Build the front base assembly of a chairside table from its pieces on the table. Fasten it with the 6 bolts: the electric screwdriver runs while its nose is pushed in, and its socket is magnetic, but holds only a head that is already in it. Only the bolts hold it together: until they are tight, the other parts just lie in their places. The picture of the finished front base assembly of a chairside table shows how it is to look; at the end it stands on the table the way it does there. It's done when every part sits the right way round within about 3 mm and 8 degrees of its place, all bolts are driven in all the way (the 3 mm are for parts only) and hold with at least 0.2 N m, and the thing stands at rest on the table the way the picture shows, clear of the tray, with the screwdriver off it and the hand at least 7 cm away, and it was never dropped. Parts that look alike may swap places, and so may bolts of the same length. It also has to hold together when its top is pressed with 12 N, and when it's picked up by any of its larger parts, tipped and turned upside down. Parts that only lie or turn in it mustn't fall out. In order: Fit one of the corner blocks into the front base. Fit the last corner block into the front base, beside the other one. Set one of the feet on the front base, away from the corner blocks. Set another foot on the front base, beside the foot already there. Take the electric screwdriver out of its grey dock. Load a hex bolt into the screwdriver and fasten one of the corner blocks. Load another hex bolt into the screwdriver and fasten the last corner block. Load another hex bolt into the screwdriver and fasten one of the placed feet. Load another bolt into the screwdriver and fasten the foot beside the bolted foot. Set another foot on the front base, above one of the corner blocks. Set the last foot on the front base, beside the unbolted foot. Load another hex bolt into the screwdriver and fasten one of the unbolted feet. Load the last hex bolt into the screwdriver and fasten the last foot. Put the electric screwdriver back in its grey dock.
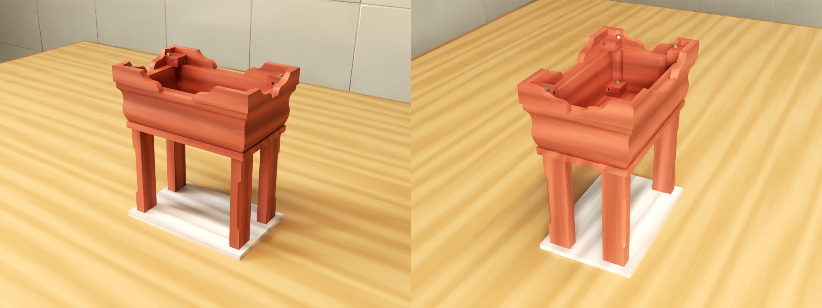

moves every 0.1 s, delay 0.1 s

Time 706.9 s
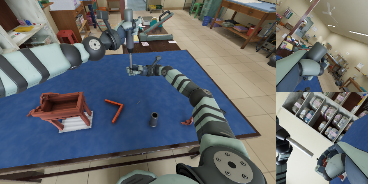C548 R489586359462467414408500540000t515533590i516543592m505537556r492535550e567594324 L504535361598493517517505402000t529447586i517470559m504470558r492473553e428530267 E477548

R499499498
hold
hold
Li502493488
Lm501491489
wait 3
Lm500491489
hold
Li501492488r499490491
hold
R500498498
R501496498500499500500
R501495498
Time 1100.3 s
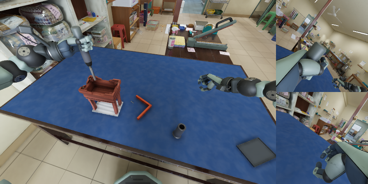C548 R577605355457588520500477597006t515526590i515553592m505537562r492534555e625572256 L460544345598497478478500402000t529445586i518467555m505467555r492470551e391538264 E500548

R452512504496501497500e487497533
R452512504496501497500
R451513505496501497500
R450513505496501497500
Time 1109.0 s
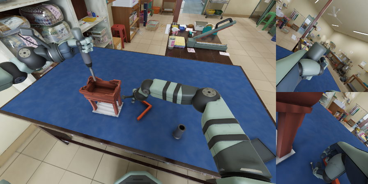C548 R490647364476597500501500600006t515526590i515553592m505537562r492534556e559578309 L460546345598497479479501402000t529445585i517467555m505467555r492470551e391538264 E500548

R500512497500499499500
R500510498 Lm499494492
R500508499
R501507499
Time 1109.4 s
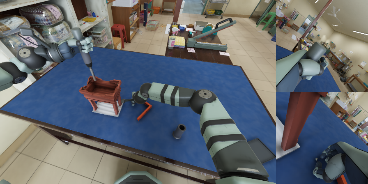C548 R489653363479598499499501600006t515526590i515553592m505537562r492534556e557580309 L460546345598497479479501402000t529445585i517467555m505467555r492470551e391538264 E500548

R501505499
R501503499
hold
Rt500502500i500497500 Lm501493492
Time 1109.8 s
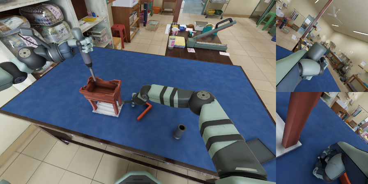C548 R489655363478598499499500600006t515526590i515552592m505537562r492534556e557581309 L460546345598497479479501402000t529445585i517467555m504467555r492470551e391538264 E500548

Rt500504500i500495500
hold
Rt500503500i501495500
R501500498t500502500i501495500 Lt500499500
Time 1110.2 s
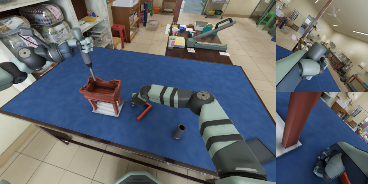C548 R489655363479598499499500600000t515530590i515548591m505537562r492534556e557581309 L460546345598497479479501402000t529445585i517467555m505467555r492470551e391538264 E500548

Rt500503500
Ri500496500
Rt500503501
Rt499500500i500499500
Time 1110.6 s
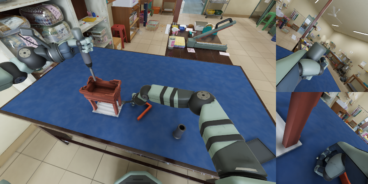C548 R489655363479598499499500600000t515532590i516543592m505537562r492534556e557581309 L460546345598497479479501402000t529445586i517467555m505467555r492470551e391538264 E500548

Rt500502498i501497498m500500499r500500499e481466501
Rm500500497r500500498
Rt501503499i501496498r500500497
R501500499500500500500t500504499m500500497
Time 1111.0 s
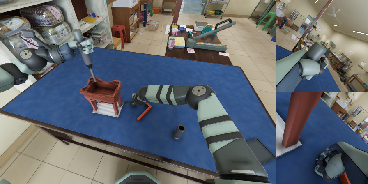C548 R490657363479598499499500600000t515532589i517543591m505537560r492534554e553574310 L460547345598497479479501402000t529445586i517467555m505467555r492470551e391539264 E500548

Rt501504499i500497499m500500498r500500498
Rm500500498r500501498 Lt499499499
Ri500496498m500500498
Rt501505498i501495497m500500498r500501498
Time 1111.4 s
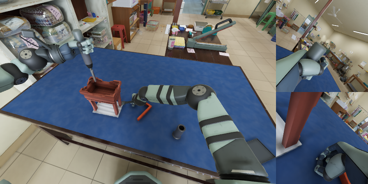C548 R489656363479598499499500600000t515532590i517543591m505537557r492534551e553574310 L460547345598497479479501402000t529445586i517467555m505467555r492470551e391539264 E500548

Rt501506498m500500498 Lm499493492
Rt501507497i500494496r500501498
Rm500501498r500501498 Li500494493
Ri499493495
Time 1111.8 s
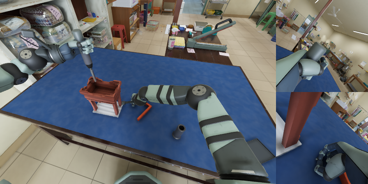C548 R490656363479598499499500600000t515532590i519542591m505537555r492536549e553574310 L460547345598497479479501402000t529445586i517467555m504467555r492470551e391539264 E500548

Rm500501498r500500498
Rt502506497i498495497
Li501494493m501493492
Rt502503499i500497499m500499501r500500501
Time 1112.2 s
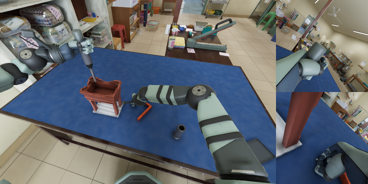C548 R489656363479598499498500600000t514532590i516543591m505538553r492536547e553574310 L460547345598497479479501402000t529445586i516467555m504467555r492470551e391539264 E500548

Rm500499502r500500502
Rt502504499m500499503r500499503
hold
Rm500500502 Li501494493
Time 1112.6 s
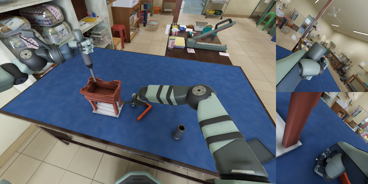C548 R489656363479598499498500600000t515532590i516543591m505537555r492535549e553574310 L460547345598497479479501402000t529445586i517467555m505467555r492470551e391539264 E500548

Rr500500501
hold
hold
hold
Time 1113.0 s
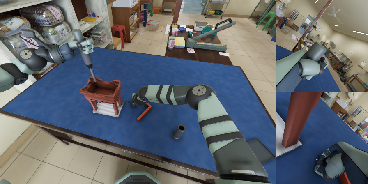C548 R489656363479598499498500600000t515532590i516543591m505537557r492535551e553574310 L460547345598497479479501402000t529445586i517467555m505467555r492470551e391539264 E500548

hold
hold
hold
hold
hold
Lt500498499
hold
hold
Li501494493
hold
hold
hold
Lt499499499m499493492
hold
hold
hold
Lm500493492
hold
hold
Lm501493492
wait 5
Lt500500499
Lr499491493
hold
hold
Lr499491494
hold
hold
Lt500499500
Lm500493493
hold
Rr500500499 Lt499499500
Rm500500499
hold
Rt501503499m500501498r500501499 Lm499493492
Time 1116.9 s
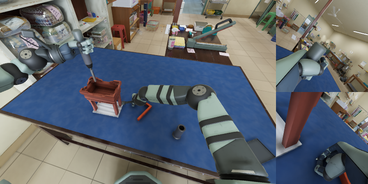C548 R489656363479598499498500600000t515532590i516543591m505537556r492535550e553574310 L460547345598497479479501402000t529445586i517467555m505467555r492471551e391539264 E500548

Ri500498499
hold
Rm500500501
Rr500499500 Lr500491494
R501499499t501502499 L502498499
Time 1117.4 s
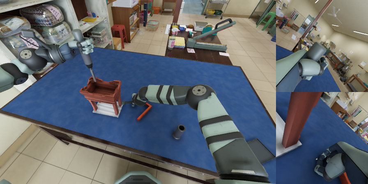C548 R489656363479598499498500600000t515532590i516543592m505538555r492536549e553574310 L460547345598497479479501402000t529445586i517467555m504467555r492471551e391539264 E500548

R501494498 L505498499m501493492
R502487498r500500501 L511498498
R504480498t501503499 L518496497
R509476496500500501500 L526495496t500498499
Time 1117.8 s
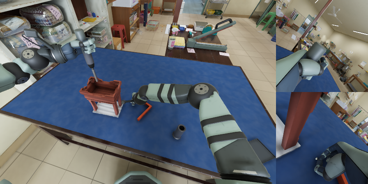C548 R490653362479598499498500600000t515532590i516543592m505537556r492535550e554572309 L463546345598497479479501402000t529445586i517467555m505467555r492470551e392538264 E500548

R518472493499499505500 L534495497
R526471492498498509500 L539496498
R532472491497497516500 L543497498
R534475489495496522500 L544496497r499491494
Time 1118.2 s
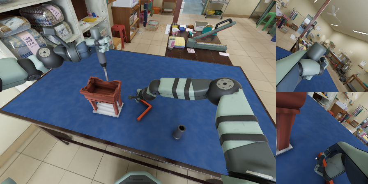C548 R498641360469595497496502600000t516532590i516543592m505537556r492535550e566564308 L478545345598497479479501402000t529445586i517467555m505467555r492470551e397534268 E500548

R533479490494496525500e565514475 L544494497
R530483491494496526500 L543494497
R527486492494495526500 L543495497
R525487493495495525500 L542495496
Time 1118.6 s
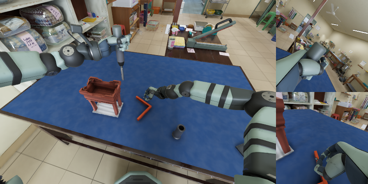C548 R510632356437577486488508599000t516532590i516543592m505537556r492535550e593568298 L496543345598498479479501402000t529445586i517467555m505467555r492470551e406529274 E500548

R524490493495496525500 L542495496
R522491493494496525500 L543495496
R521491494494496525500t500503499 L543495496
R521492494495496526500 L541495497t499499499
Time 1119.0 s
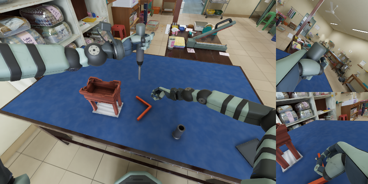C548 R520626353415546476478511597000t516532590i516543592m505537556r492535550e606577287 L516542344598498479479501402000t529445586i517467555m505467555r492470551e418525279 E500548

R521492493495496526500 L540495497
R520492493494496525500 L539494497m499493492
R520492493494495525500 L539494497
R520491493495495525500 L539495497
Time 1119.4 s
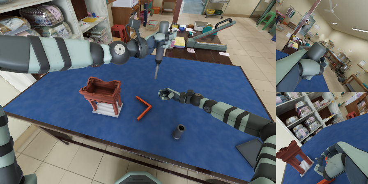C548 R529622350406509468468509594000t515533591i516543592m505537556r492535550e610588282 L534540343598498479479501402000t529445585i517467555m504467555r492470551e431523283 E500548

R519489492495496523500 L537496497i500494494
R517488492496497519500 L532496498m500493492
R513487493497498513500 L523496498r499491494
R509488494498499507500t500502498 L514496498
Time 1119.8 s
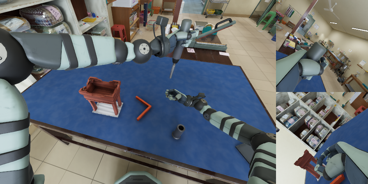C548 R538616347410477463461504592000t515533591i516543592m505537556r492535550e609599278 L550539343598498479479501402000t529445585i517466556m504467555r492470551e444523286 E500548

R504492496 L505497499i501494493
L500499499m501493492
hold
hold
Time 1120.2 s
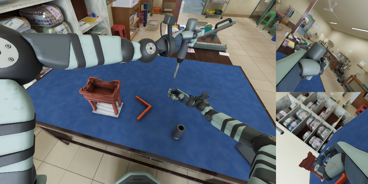C548 R540614347411473463460504592000t515532590i516543592m505537556r492535550e610600276 L553538343598498479479501402000t529445585i517466556m505467555r492470551e448523286 E500548

Li501494493
L499498498
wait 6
Lm500493492
hold
Rt499503499
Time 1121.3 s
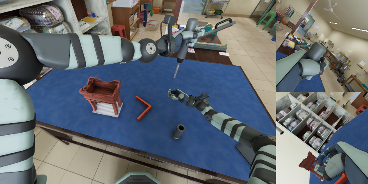C548 R540614347411473463460504592000t515532590i516543592m505537556r492535550e610600276 L553538343598498479479501402000t529445585i517466556m505467555r492470551e448523286 E500548

hold
hold
Li501494492
hold
